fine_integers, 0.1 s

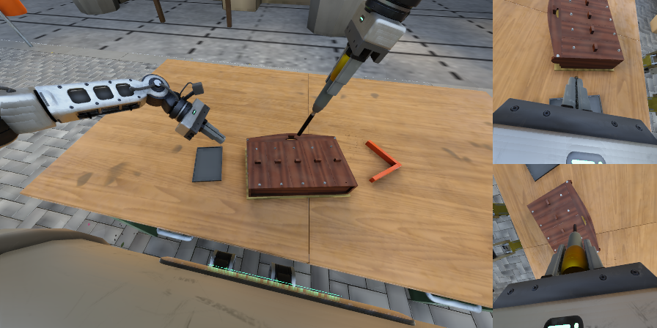R 494 -104 1046, 0 22 -98, 100 0 0, 34. L 451 165 864, 0 -74 -67, -100 0 0, 2. Base. Head 11 55. Camera 111 14 1238, 57 11 -82, 20 -98 0
49420,-10442,104634,-21091,-21047,-2324,3399,45050,16499,86410,17302,-17264,7613,171,0,0,0,1970,9557

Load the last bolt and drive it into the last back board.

47873,-5393,104488,-20330,-20285,-3623,2460,45035,16491,86416,17302,-17268,7616,0,-2,-1,0,1964,9555
